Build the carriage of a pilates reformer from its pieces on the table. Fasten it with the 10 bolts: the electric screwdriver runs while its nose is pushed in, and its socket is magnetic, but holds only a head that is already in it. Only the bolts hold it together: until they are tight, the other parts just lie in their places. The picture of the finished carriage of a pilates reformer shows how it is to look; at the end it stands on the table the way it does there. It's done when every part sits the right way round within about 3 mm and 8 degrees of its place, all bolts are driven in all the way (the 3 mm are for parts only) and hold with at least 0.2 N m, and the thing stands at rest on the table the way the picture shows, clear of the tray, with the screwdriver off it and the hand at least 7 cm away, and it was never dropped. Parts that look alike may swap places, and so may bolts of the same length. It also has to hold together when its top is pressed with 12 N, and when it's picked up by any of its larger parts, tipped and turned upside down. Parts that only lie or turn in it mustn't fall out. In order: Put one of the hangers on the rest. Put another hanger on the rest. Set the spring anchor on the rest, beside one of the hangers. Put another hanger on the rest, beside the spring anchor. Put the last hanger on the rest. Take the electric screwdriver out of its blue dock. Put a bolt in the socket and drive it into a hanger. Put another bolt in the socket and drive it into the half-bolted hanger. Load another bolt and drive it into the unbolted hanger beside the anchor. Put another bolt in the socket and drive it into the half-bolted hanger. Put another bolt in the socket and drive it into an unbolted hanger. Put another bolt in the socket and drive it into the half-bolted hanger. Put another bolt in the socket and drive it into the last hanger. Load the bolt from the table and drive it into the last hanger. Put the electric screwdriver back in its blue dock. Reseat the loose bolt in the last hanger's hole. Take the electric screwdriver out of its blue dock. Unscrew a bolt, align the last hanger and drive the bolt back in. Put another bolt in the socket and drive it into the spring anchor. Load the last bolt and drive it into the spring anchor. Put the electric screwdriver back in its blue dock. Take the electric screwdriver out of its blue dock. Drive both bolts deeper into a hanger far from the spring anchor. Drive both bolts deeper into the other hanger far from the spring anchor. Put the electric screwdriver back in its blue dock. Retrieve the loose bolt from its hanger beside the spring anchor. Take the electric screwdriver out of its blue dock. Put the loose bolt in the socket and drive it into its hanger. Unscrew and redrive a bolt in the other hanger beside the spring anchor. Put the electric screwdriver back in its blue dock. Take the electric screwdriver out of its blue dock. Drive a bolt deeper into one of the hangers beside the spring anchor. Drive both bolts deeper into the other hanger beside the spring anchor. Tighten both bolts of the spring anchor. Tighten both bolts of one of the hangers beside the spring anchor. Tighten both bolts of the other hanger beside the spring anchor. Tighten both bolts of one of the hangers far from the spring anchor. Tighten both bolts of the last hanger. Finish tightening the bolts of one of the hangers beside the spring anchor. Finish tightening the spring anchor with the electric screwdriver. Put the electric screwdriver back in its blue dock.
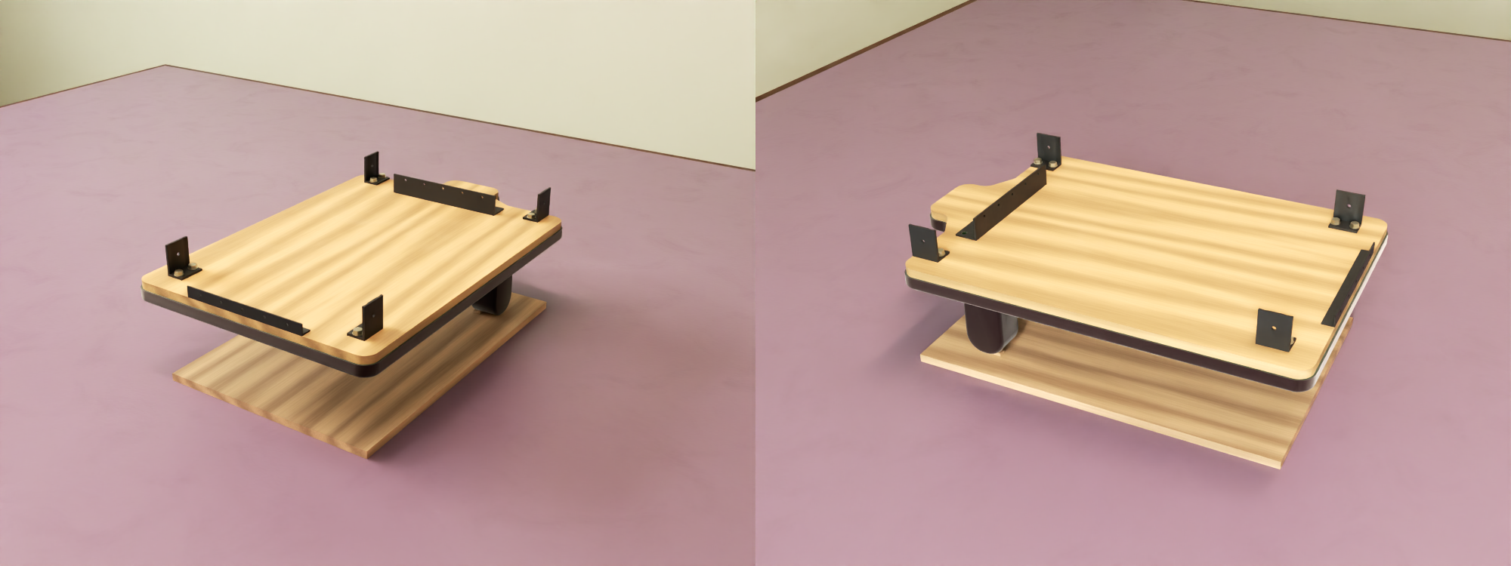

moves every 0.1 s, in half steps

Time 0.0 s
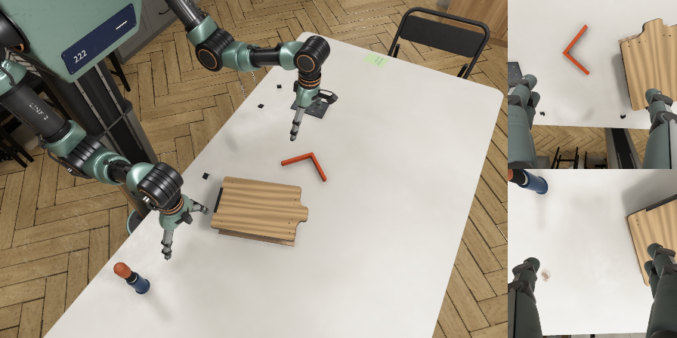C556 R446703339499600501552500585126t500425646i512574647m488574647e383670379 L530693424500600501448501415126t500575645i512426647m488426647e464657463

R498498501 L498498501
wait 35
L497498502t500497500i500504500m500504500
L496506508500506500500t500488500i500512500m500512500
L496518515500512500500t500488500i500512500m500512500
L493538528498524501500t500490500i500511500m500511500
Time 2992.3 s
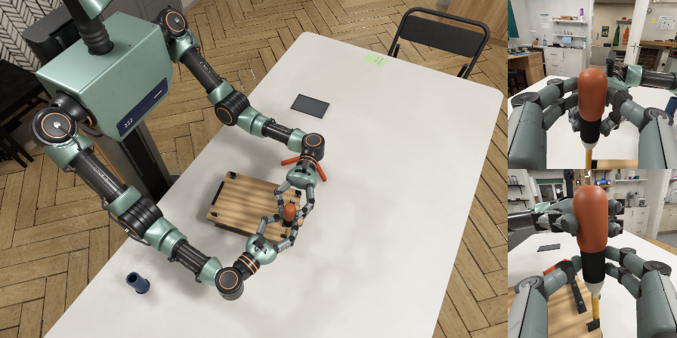C556 R514721353566502575575501434023t500481645i512521646m488521646e409713355 L516709355464499407407499536027t500522645i512478646m488478646e471710456

hold
hold
hold
hold
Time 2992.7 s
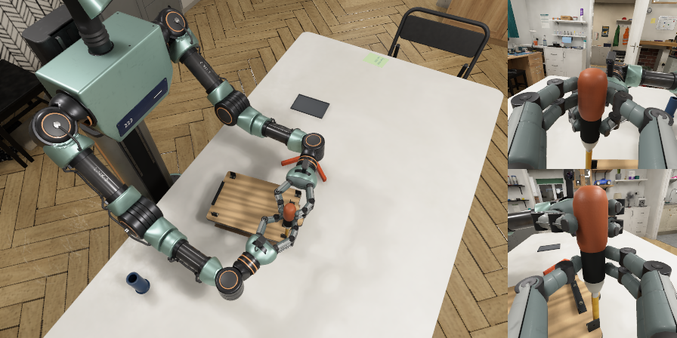C556 R514721353566502575575501434023t500481645i512521646m488521646e409713355 L516709355464499407407499536027t500522645i512478646m488478646e471710456

hold
hold
hold
hold
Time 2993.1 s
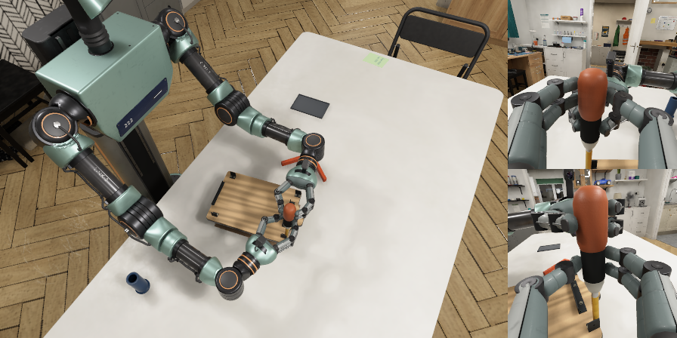C556 R514721353566502575575501434023t500481645i512521646m488521646e409713355 L516709355464499407407499536027t500522645i512478646m488478646e471710456

hold
hold
hold
hold
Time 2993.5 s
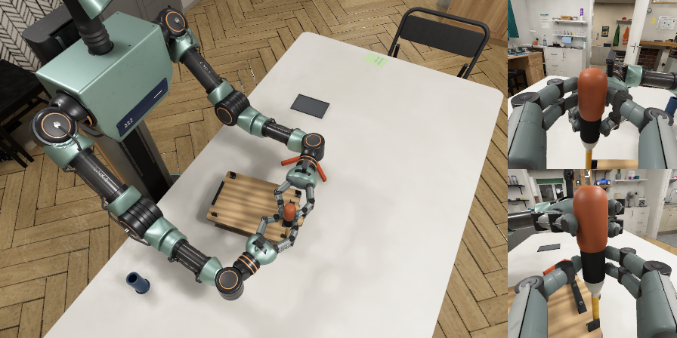C556 R514721353566502575575501434023t500481645i512521646m488521646e409713355 L516709355464499407407499536027t500522645i512478646m488478646e471710456

hold
hold
hold
Lm500527488
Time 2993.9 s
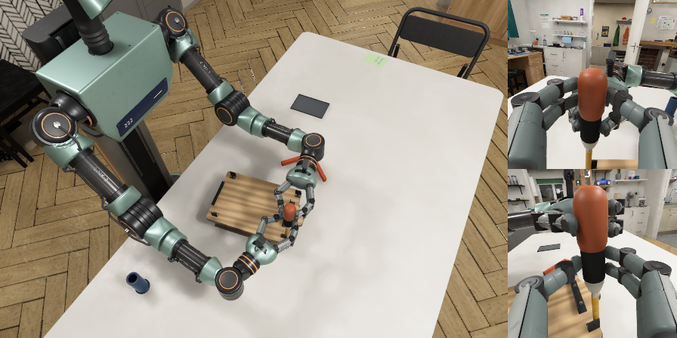C556 R514721353566502575575501434023t500481645i512521646m488521646e409713355 L516709355464499407407499536027t500522645i512478646m488478646e471710456

hold
hold
hold
hold
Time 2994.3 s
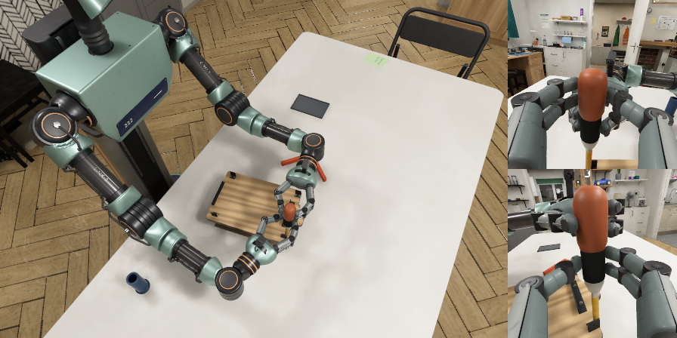C556 R514721353566502575575501434023t500481645i512521646m488521646e410713355 L516709355464499407407499536027t500522645i512478646m488478646e471710456

hold
hold
hold
hold
hold
hold
hold
hold
Lt500469486
hold
hold
hold
hold
Ri500473488
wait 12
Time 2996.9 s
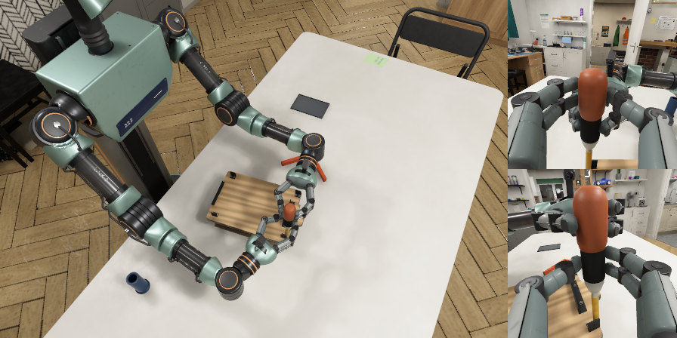C556 R514721353566502575575501434023t500481645i512521646m488521647e409713355 L516709355464499407407499536027t500522645i512478646m488478646e471710456

R497502502 L498500504
R497506502 L498506504
R498510501 L498510504
R498514501 L500512503
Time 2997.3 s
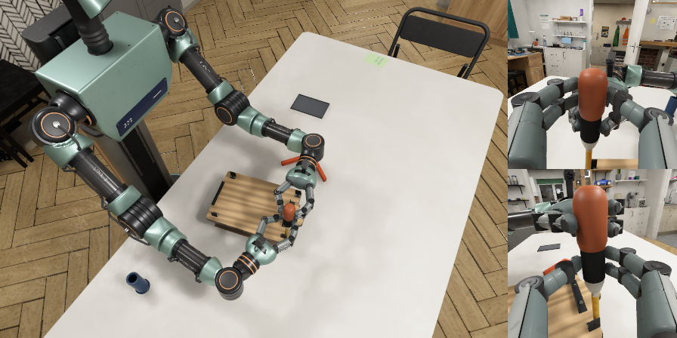C556 R513722354566502575575500434023t500481645i512521646m488521646e410712355 L515710355464499407407499536027t500522645i512478646m488478646e471710456

hold
hold
L498504501i500526488
hold
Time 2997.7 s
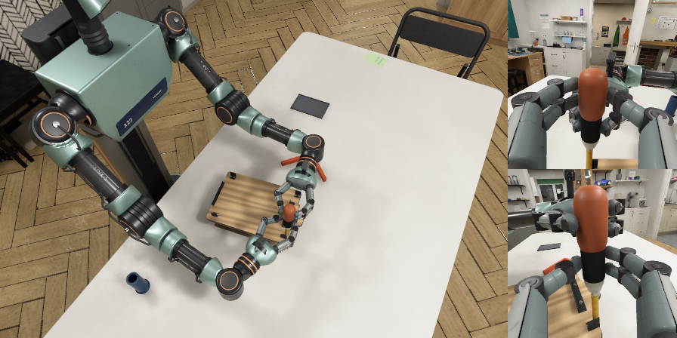C556 R513723354566502575575500434023t500481645i512521646m488521647e410712355 L516711355464499407407499536027t500523645i512479645m488479645e471710456

Rt500530484i500472488m500471487 Lt500467484i500525489m500525489
L498500504i500524490m500524490
R502496499 L498496504
R502492499 L498490504
